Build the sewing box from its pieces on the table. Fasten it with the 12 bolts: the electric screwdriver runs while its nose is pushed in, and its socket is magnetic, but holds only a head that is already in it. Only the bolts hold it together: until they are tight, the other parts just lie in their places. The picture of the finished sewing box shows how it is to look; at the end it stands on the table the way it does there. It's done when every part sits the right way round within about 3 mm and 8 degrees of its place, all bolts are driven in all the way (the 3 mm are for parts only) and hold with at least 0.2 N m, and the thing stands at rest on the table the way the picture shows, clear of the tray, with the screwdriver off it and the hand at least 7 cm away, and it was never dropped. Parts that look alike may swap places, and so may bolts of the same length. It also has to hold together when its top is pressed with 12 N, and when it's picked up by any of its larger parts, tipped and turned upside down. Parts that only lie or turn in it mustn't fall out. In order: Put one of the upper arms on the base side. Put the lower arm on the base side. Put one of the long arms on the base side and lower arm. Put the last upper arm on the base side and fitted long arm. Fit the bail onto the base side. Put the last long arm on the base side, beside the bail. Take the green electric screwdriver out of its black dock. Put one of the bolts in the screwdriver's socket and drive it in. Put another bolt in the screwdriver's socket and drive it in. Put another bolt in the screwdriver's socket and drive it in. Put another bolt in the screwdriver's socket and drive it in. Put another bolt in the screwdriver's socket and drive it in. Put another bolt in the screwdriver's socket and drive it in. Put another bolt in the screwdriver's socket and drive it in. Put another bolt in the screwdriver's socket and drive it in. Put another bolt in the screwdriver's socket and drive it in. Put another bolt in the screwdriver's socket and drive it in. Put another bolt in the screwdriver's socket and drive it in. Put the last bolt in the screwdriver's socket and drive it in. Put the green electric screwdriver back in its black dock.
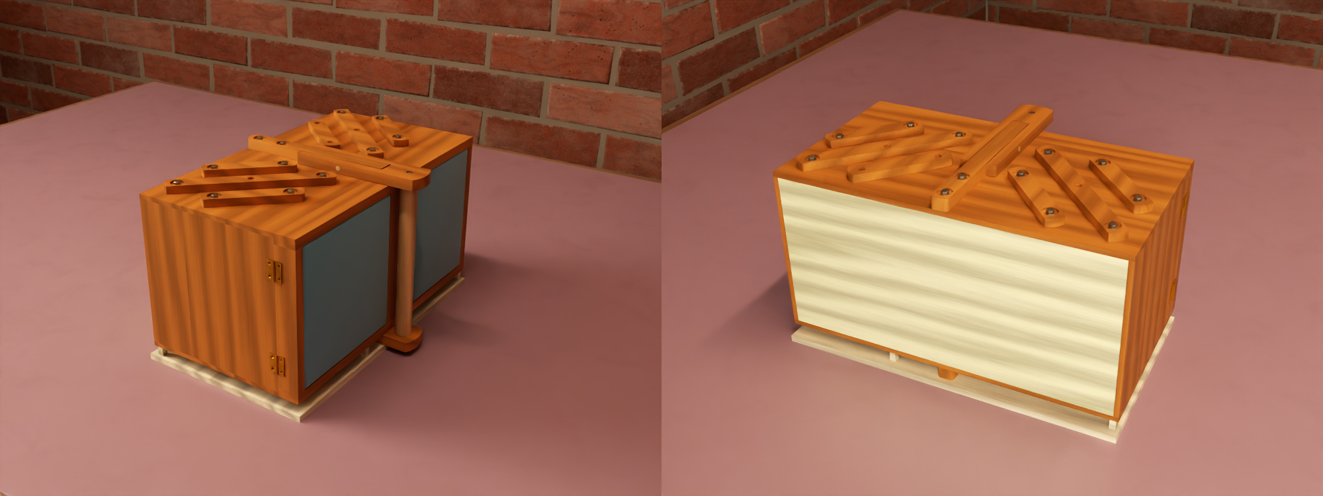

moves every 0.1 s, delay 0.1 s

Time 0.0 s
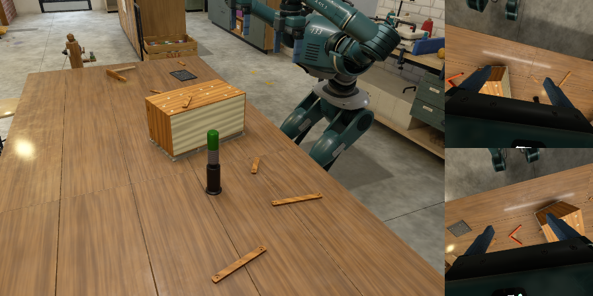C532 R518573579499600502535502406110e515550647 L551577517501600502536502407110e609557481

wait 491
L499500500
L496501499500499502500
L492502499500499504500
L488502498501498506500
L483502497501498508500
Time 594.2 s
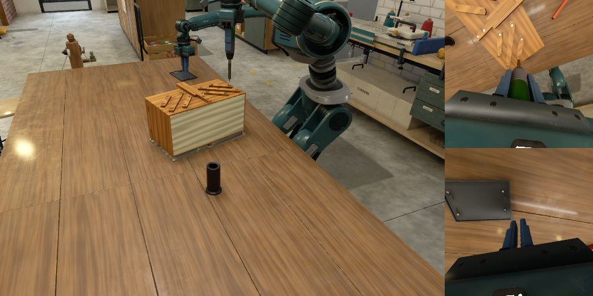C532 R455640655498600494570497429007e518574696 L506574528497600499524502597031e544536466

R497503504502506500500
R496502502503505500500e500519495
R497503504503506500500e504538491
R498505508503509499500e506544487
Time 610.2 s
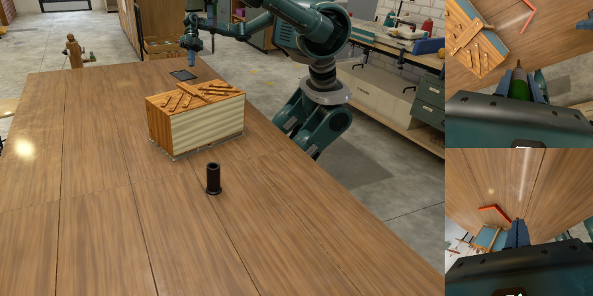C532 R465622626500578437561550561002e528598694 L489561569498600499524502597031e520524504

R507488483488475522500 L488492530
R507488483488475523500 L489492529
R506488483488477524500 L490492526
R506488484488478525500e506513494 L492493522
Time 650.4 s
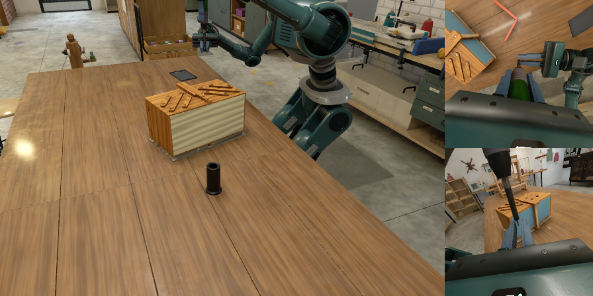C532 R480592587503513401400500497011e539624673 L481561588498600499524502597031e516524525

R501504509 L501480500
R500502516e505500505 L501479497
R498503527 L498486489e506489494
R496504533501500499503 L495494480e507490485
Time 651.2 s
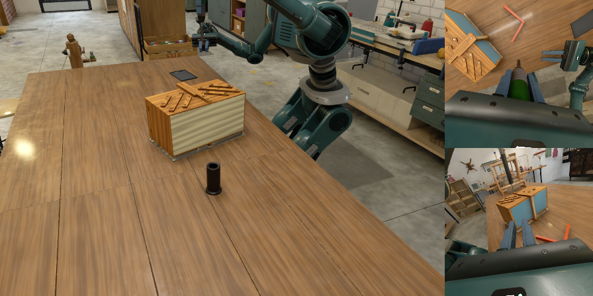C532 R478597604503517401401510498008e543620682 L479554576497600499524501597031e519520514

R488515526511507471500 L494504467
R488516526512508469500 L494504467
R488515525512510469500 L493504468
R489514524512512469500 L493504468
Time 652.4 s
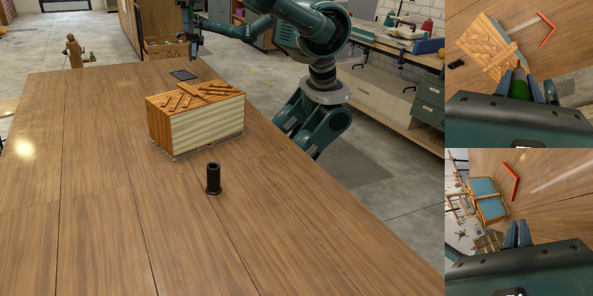C532 R466617634502559419493580559006e536600698 L471560534498600499524502597031e526528488

R492510520512523476500 L493505468
R492510519513524477500 L494504468
R492511519512525478500e493494500 L495504469
R492511519512526479500 L494503468
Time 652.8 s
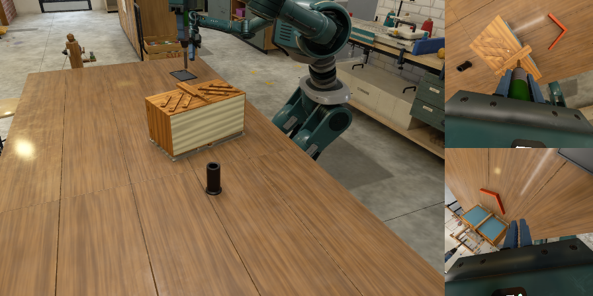C532 R463621643501573431541562566006e533595699 L468563520498600499524501597031e529530482

R491510519512526481500 L494504468
R491510520512527482500 L493504467
R491511521512529483500 L493504467
R491511521512529484500 L493504468
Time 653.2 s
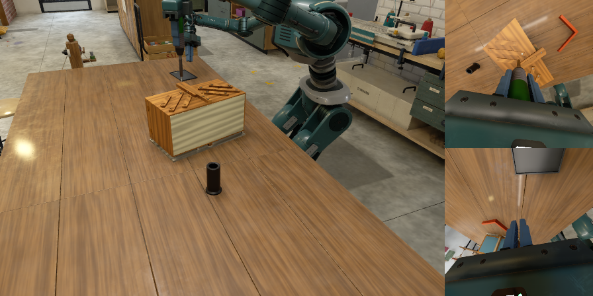C532 R459627653499585447584529546006e530591699 L465565504498600499524501597031e532534477

R492511522512529486500 L494504467
R492512521512530487500 L495504468
R492511522512531488500 L496504471
R491511523512532489500 L496504474
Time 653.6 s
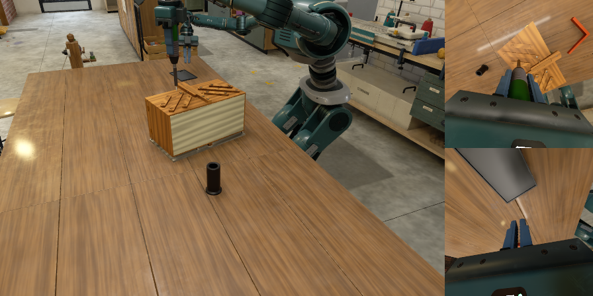C532 R457631662498593462599507512006e528590698 L463567491498600499524501597031e533535476

R490510525512532491500 L496505477
R490511526511532493500 L496507482
R489512527511532494500 L497510488
R488514527512532495500 L498511493
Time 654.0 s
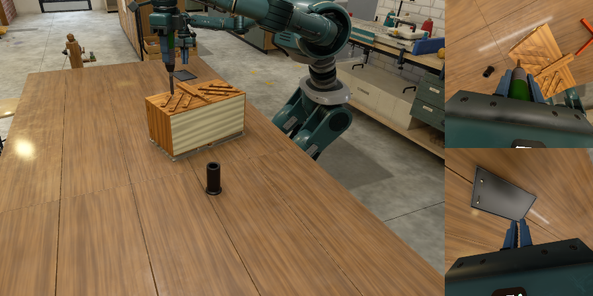C532 R452636673498598482591494458006e524589695 L461570480498600499524501597031e533538474

R488514528512531497500 L498509497
R489513527510527499500 L499505500
R491510522507519500500
R493509516504512500500 L501499500
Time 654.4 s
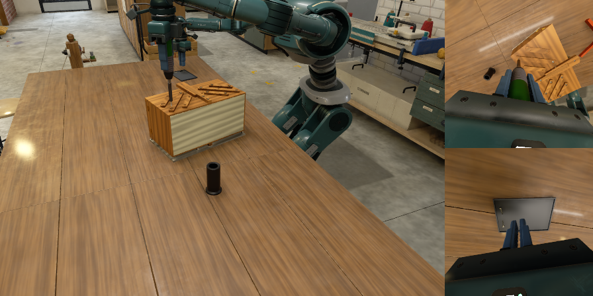C532 R448641684498600497567499426006e521589693 L460574479498600499524502597031e533539474

R493513513
R494516513501501500500
R496516508
R498512503
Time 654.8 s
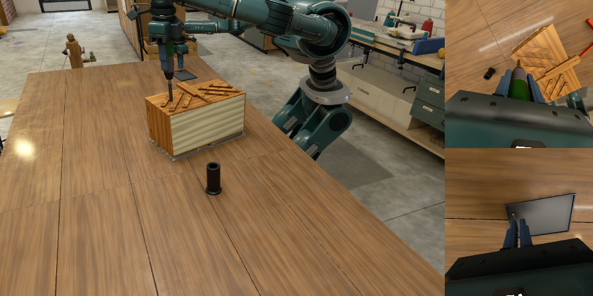C532 R444647690498600501559502419006e518589690 L460574479498600499524502597031e533539474

R500506501
hold
hold
hold
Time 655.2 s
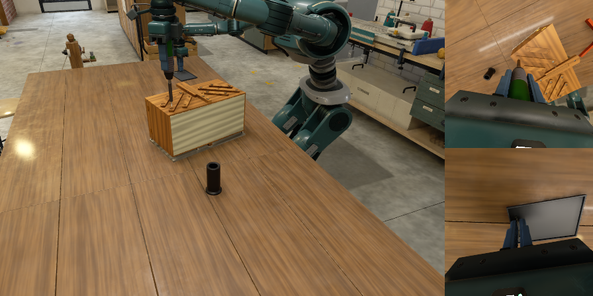C532 R444650691498600501559502419006e518589689 L460574479498600499524502597031e533539474

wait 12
L500501500
L500503500
L500504500
L500504501
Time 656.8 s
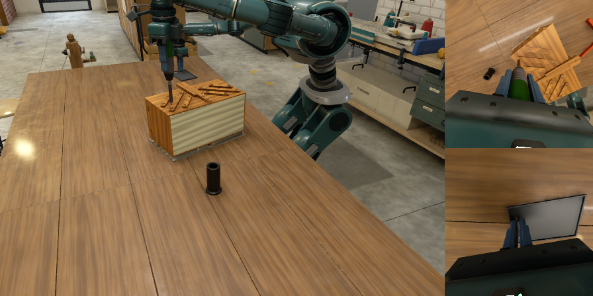C532 R444650691498600501559502419006e518589689 L460575479498600499524502597031e533539473

L501504501
L501504500
L500505500
L500505500
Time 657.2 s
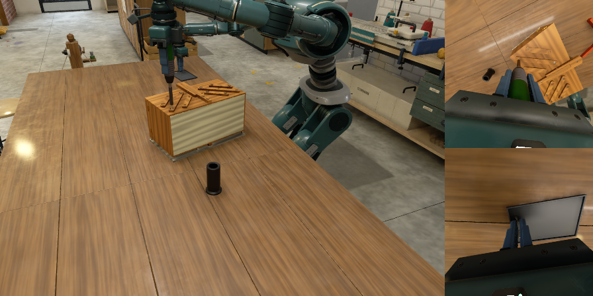C532 R444650691498600501559502419006e518589689 L461577479497600499524502597031e534540473

L500499500
hold
hold
hold
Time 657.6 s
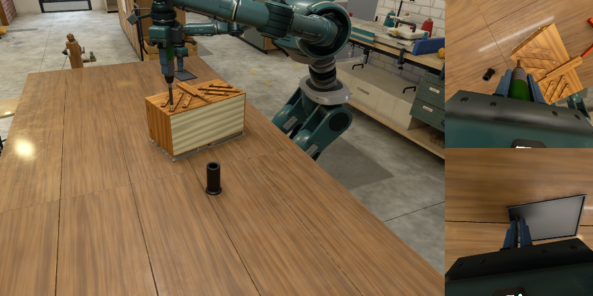C532 R444650691498600501559502419006e518589689 L461577479498600499524502597031e534540473

hold
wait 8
L500501500
L500503500
L500505499
